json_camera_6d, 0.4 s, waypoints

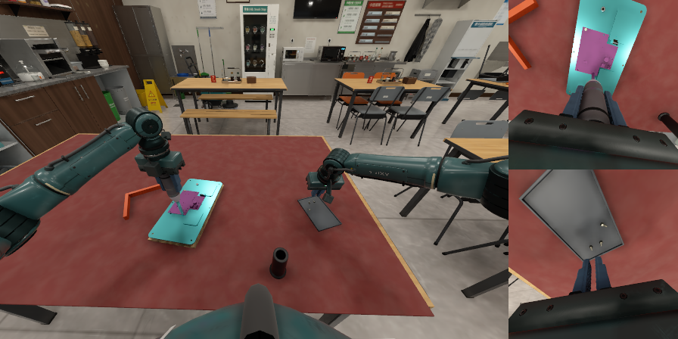R 242 93 664, 1 56 83, -100 0 1, 10. L -258 54 528, 1 79 61, 99 8 -12, 36. Base. Camera 529, 0 -79 -61
{"right": {"position": [0.242, 0.093, 0.664], "rotation": [-0.007, 0.830, -0.558, -1.000, 0.001, 0.013], "gripper": 0.010}, "left": {"position": [-0.258, 0.054, 0.528], "rotation": [0.142, -0.606, 0.783, 0.990, 0.082, -0.115], "gripper": 0.036}, "base": [0.000, 0.000, 0.000]}

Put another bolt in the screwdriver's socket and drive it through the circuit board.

{"right": {"position": [0.241, 0.100, 0.669], "rotation": [-0.007, 0.829, -0.559, -1.000, 0.001, 0.014], "gripper": 0.010}, "left": {"position": [-0.259, 0.060, 0.533], "rotation": [0.142, -0.605, 0.783, 0.990, 0.083, -0.116], "gripper": 0.000}, "base": [0.000, 0.000, 0.000]}
